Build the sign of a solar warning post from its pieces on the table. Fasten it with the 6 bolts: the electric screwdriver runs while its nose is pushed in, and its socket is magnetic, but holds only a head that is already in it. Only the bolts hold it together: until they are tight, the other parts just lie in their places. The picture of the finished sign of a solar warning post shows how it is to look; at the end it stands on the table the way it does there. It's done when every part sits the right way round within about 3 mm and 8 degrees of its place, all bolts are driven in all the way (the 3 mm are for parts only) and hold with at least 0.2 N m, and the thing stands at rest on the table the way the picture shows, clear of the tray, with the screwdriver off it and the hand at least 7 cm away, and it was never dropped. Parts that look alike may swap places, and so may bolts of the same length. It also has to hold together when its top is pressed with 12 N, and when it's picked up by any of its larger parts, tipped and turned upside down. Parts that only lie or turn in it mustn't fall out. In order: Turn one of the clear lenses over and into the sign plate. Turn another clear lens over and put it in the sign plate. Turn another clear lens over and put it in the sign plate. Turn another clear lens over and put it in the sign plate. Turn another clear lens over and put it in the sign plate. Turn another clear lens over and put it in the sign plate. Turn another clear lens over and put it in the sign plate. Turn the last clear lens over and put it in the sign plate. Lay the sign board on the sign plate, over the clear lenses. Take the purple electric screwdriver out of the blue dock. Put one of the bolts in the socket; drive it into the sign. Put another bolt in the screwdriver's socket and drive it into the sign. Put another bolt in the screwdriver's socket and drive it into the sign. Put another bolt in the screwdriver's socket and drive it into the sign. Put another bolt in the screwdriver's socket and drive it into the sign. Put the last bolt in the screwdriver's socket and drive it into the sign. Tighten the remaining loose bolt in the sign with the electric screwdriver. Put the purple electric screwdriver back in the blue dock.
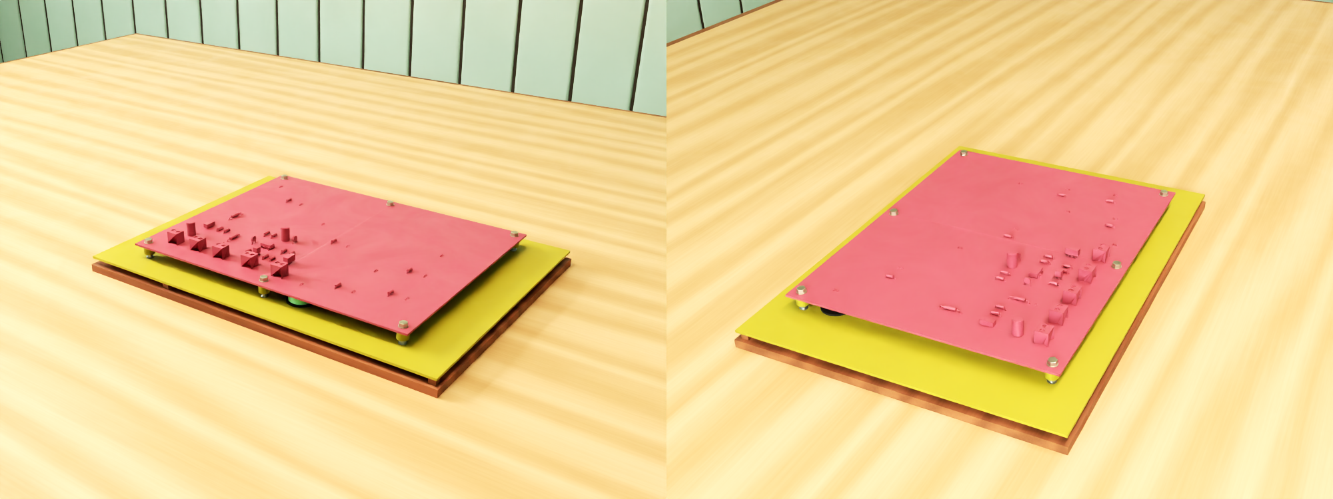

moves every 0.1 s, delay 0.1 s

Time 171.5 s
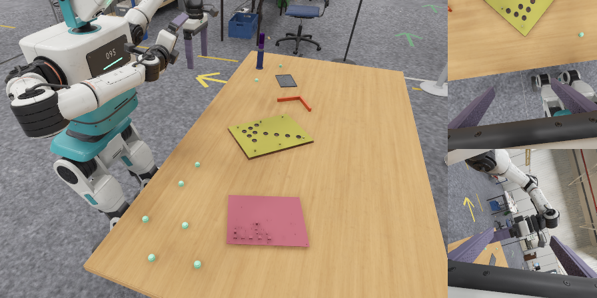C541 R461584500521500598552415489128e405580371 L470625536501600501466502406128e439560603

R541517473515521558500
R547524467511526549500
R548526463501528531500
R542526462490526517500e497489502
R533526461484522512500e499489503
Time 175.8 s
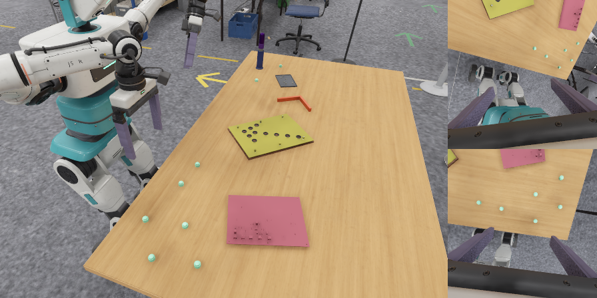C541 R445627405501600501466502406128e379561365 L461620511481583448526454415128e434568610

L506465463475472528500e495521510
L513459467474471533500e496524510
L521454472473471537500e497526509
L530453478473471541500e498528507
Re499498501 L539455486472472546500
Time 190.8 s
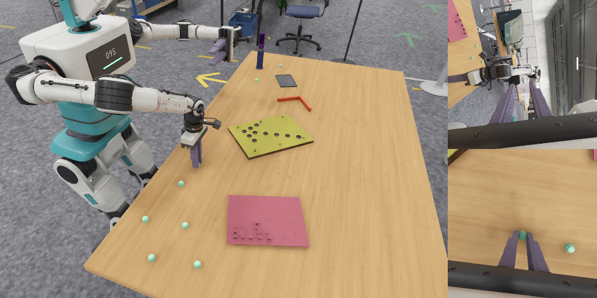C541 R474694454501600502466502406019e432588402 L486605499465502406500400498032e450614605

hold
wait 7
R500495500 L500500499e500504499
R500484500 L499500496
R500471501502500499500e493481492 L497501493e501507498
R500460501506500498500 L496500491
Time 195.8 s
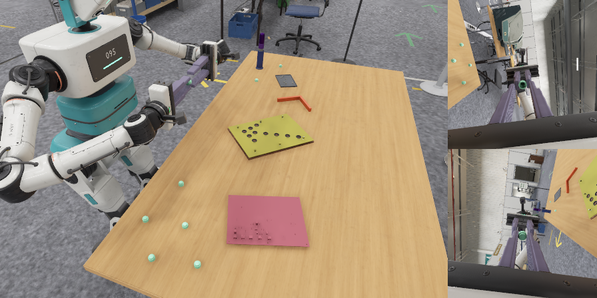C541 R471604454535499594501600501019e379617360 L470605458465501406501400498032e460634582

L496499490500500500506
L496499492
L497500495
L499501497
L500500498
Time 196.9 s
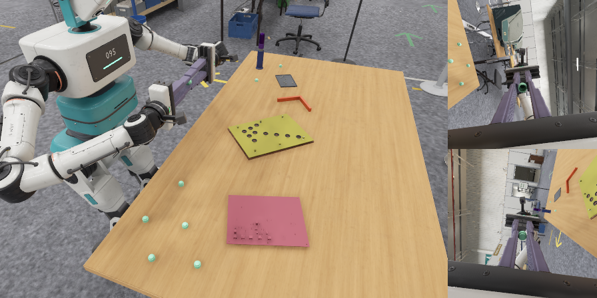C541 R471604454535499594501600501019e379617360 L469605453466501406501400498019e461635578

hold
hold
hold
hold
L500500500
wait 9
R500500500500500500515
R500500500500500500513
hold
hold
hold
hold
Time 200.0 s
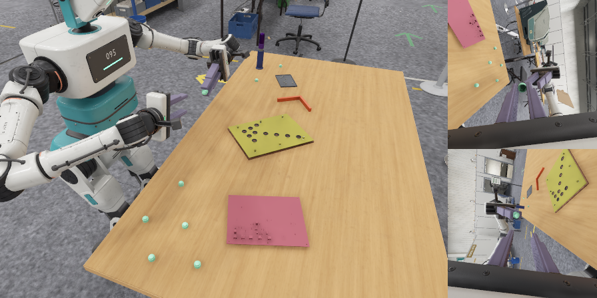C541 R468620446534529589491596472040e375613358 L482621464468531410485405472018e464627582

R497532493483500506500 L523532511517499490500
R497531493482500506500 L523531511516499490500
R497531493482500506500 L524531512516500490500
R498531492483500507500 L524531512516500490500e508487492
R497531492483500507500 L524531512516499490500
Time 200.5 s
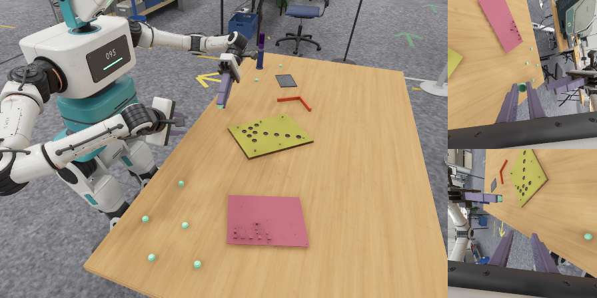C541 R466639442529561574480579443040e380608358 L496640471478562425469423445018e469621579

R497531491482500506500 L524531513516499490500
R496531491482500506500 L524531513516499490500
R496530491483500506500 L525529513516499490500
R496530491483500507500 L524529513517500490500
R497529490482500507500e523493510 L525529514517500490500
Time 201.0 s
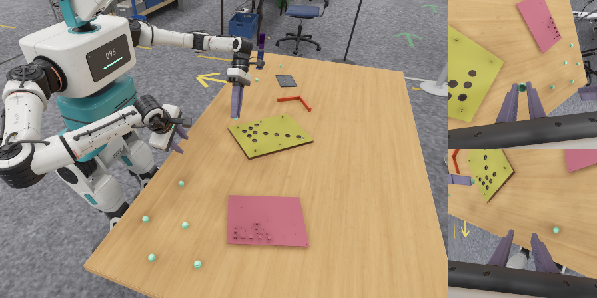C541 R464658437518586547471550419040e392605362 L511659479494587451456453423018e473616571

R497529490482500506500 L526529514516499490500
R496528491483500506500 L525528514515499490500
R496528491483500506500 L524527513516500490500
R497528491484500506500 L523527513515500490500
R496530492485500505500 L520531511512499492500
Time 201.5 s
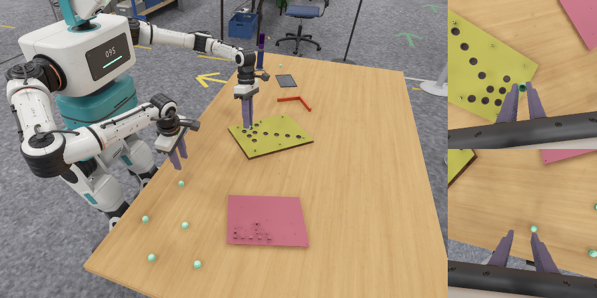C541 R462673432507598519467520408040e403604368 L524674486509597477451484414018e476614564

R497531494489500504500e517505513 L514531508509499494500
R498527497494500502500 L507528504505500496500
R499519499 L502520501e500505498
R499509500 L500509500
R500503500
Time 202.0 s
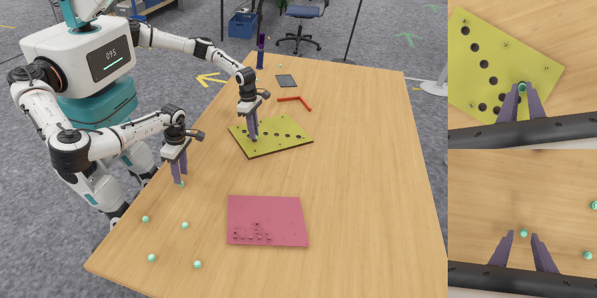C541 R461688430501600502466502406040e410607373 L530689490519598491451501413018e476619558

hold
hold
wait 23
R500502499500500500490 L501501500
R499508498 L501503500
R498512498 L500505500
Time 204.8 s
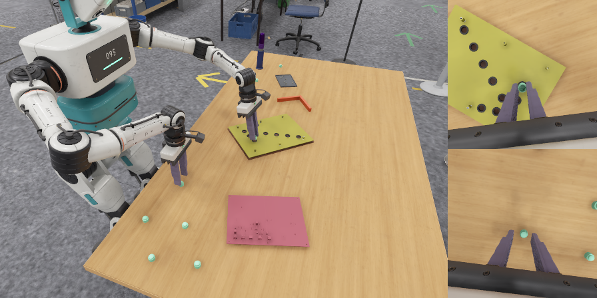C541 R461690429501600502466502406040e410609373 L531690490519598490451501413018e476619558

R498510499 L499504500
R499506500 L499502500
R500503500 L499501501
R500502500500500500485 L499501501
L499501501
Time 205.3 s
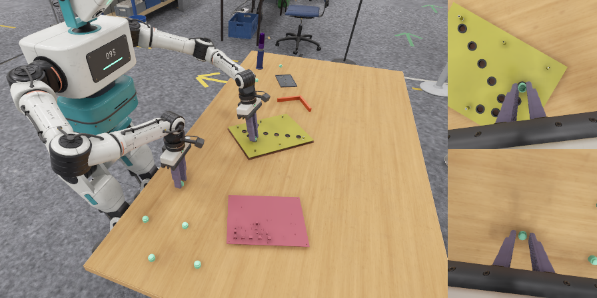C541 R461694429501600502466502406021e409610373 L530691490519598490451501413018e476619559

R500501500
L498502501
R500502500500500500495
L498503501
L499504501503500504500
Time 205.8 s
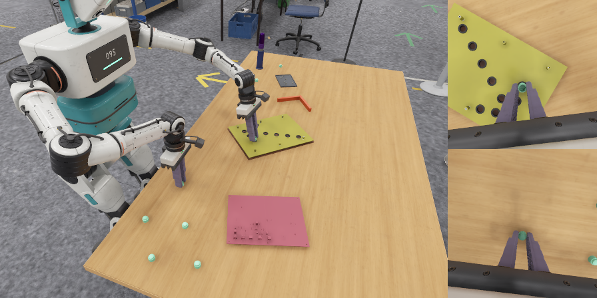C541 R461694429501600502466502406019e409610373 L530691490520597490451501413018e476619559

L500504500506500510500
L500504500508500513500
L500503500507500511500
L500502500505500507500
L500502500502500503500
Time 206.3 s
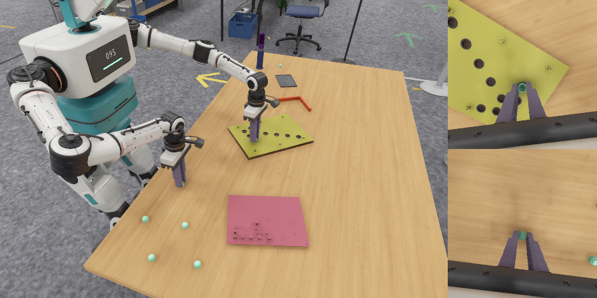C541 R461694429502600502466502406019e409610373 L530692490502600501451502413018e478617542

hold
hold
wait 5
R500498500 L500502500500500501514
R500489500 L500502500500500501507
R501477501501500500500
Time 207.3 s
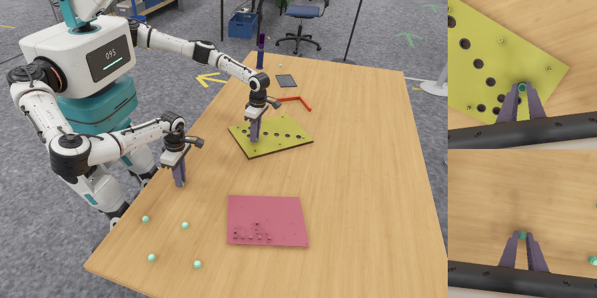C541 R460693429501600502466502406019e409609373 L530692490501600501450501413022e478617541

R501466503503500499500
R501461505506500498500 L500495500
R503465508511500496500e486487488 L500484500
R504470510514500495500 L498471498498500500507
R505474510515500495500 L492461495495499502500
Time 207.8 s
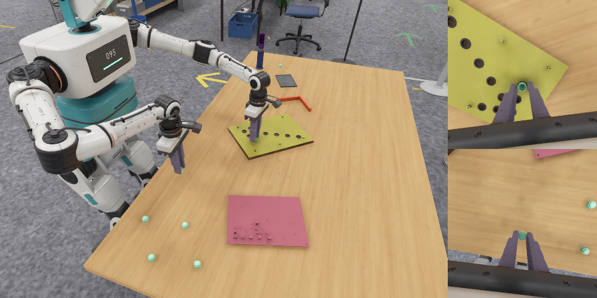C541 R461676431505599512466513407019e405604369 L530689490501600501450501413025e478616542

R505476511515500495500 L486458492490499505500
R504477511515500495500 L480464489486499507500
R504476511515500495500 L476470487484499508500e498498525
R504476511515500495500 L474473486484498509500
R504475510515500494500 L474473486484498509500
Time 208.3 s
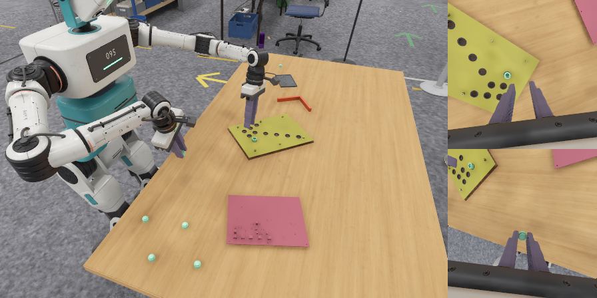C541 R464660438516589542469545416019e393604362 L520667484491597478453476415032e478612556

R504475510515500494500 L474473486483499509500
R505474510515500495500 L475472485483499509500
R504474511515500495500 L476472486483498508500
R504474510515500494500 L476472487483499508500
R503474510516500494500 L476471487483499509500
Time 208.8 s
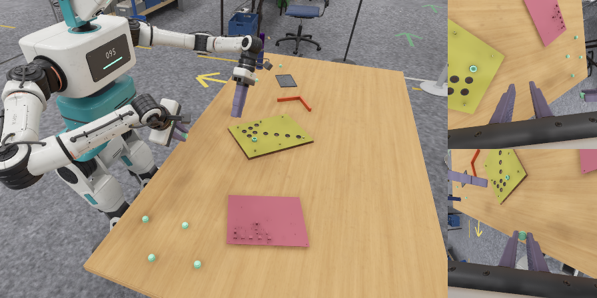C541 R466645443525572565476570433019e385607359 L506652476478583448462444426032e474617567

R503474509516500495500 L476471486483498509500
R503473508515500495500 L476471486483499508500e492509516
R504472509515500494500e492505498 L476471487483499508500
R504473509515499494500 L476470488483499508500
R504473508515500494500 L476470488483499508500
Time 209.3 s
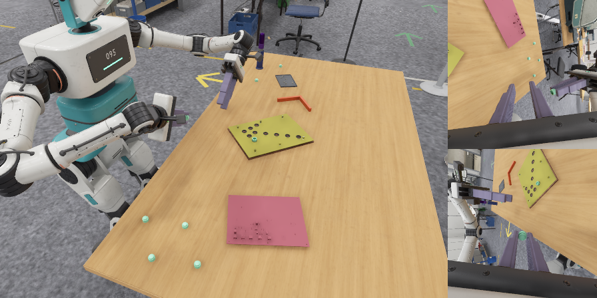C541 R468630448531547583485588456019e380611358 L492635468469557424475418448032e470623575

R503474508515500495500 L477470489484499509500
R502474507515500495500 L477469489483499509500
R503473507515500494500 L477469489483498508500
R503473508515500494500 L477469489483498508500
R503474508514500495500 L477470490483499508500
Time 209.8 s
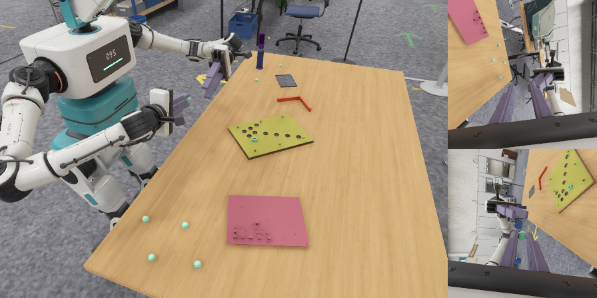C541 R470616452535521591494598480019e378616359 L480618462465529411489404473032e465629579

R503476506513500496500 L480474491485499507500
R502482504510500496500e502516507 L485479493489499505500
R501489502506500497500 L490486495492500503500
R500495501503500499500 L495494497496500502500
hold
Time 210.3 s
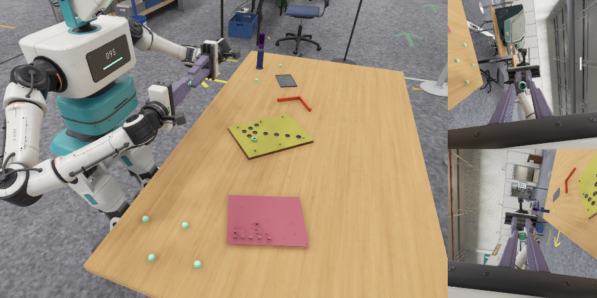C541 R471604454536498593502600501019e379624362 L470605458465502406500400498032e459637579

hold
hold
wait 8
L499500499500500500496
L497500495
L496500491
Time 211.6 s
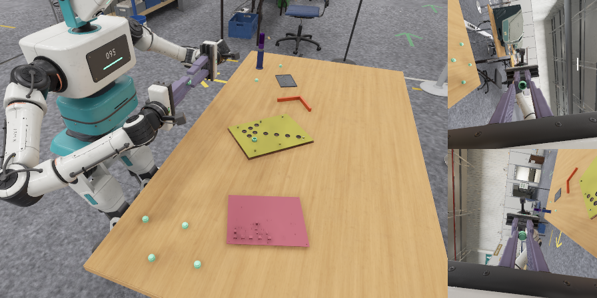C541 R471604454535498593502600501019e379624362 L470605457465502406501400498028e460638579

L496500491
L497500493
L498500496
L499500498
L499500499
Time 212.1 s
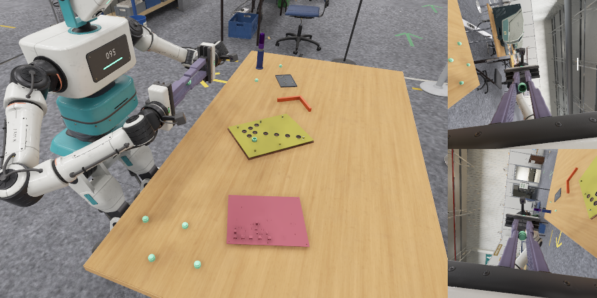C541 R471604454535498593502600501019e379624362 L468605453465502406501400498028e461638577

hold
hold
L500500500500500500472
hold
hold
L500500499
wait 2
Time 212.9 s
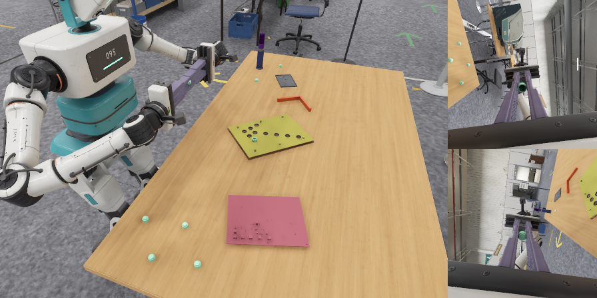C541 R471604454536498593502600501019e379624362 L468605453465501406501400498019e461638576

hold
L500500500
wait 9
R500500500500500500515
R500500500500500500513
hold
hold
hold
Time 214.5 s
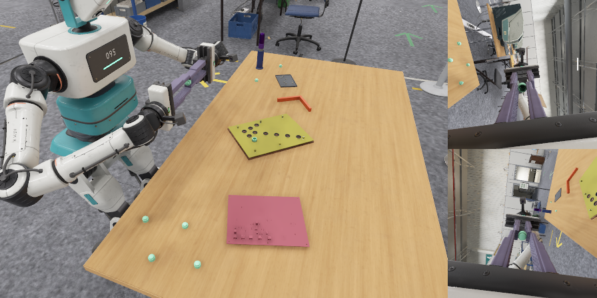C541 R471604454536498593502600502034e379624362 L468605453465502406501400498018e461638576

hold
R501500500500500500508
R498502493499500500500 L503502507501500499500
R495504482498500501500e490504499 L509505517502500499500
R495513475493500502500 L514513521506500497500
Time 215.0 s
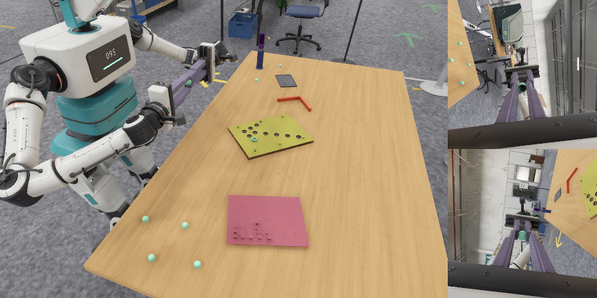C541 R470604453535498593502600501032e379624362 L469605454465502406500400497018e460638577

R498525473487500505500 L519524519512500493500
R500530474484500506500 L522530516515500490500
R501532475483500506500 L521532514516500490500e508480506
R501532476482500507500 L521532514516500491500
R500532475482500507500 L522532515517499490500
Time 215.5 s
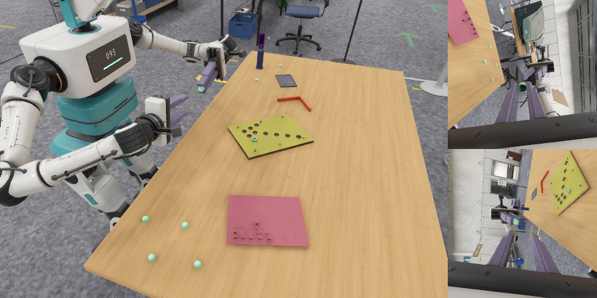C541 R469619438534527590492596474040e375618359 L480620465468530410485405473018e463628583

R500532475482500507500 L522533514517499490500
R500532475483500506500 L522532514516500490500
R500532474483500506500 L523531515516500490500
R500532474482500507500 L523531516516499490500
R501531474482500507500 L523531516516499490500
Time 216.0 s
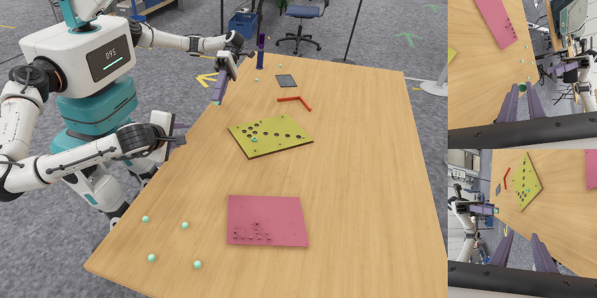C541 R469638424529559576480581445040e378613358 L493639474477561424469422446018e467622581

R501531473482500506500 L522531516516499490500
R501531473482500506500 L522530516516499490500
R500530473482500507500 L523530517516500490500
R500530474482500507500 L523530517517500490500
R500531473482500506500 L523529516516499490500
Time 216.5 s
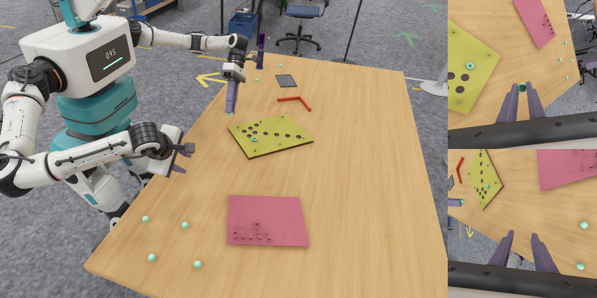C541 R470655409519584551472554421040e384611360 L506657483491584447457449426018e470619577

R500530473483500506500 L523528516516499490500
R500529472483500506500e513496504 L523529517516500490500
R501529472482500506500 L524529517516500490500
R500528472482500506500 L523528517516499490500
R500529474484500506500 L520529515514499491500e504499490
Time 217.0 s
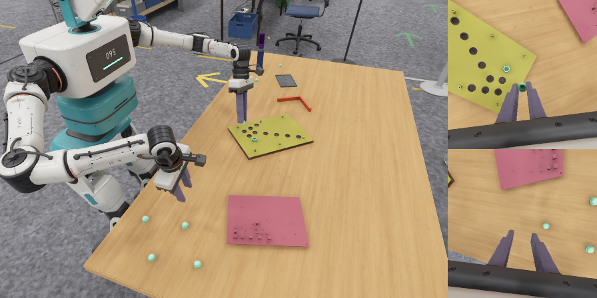C541 R470671395509597523467525409040e390610362 L518672492507596472451479415018e472619572

R500531477486500505500 L517531513512500492500
R500530485490500503500 L512530508508500495500
R500526493495500501500 L505527504
R500517498 L501518501500500499500
L500506500500500499500
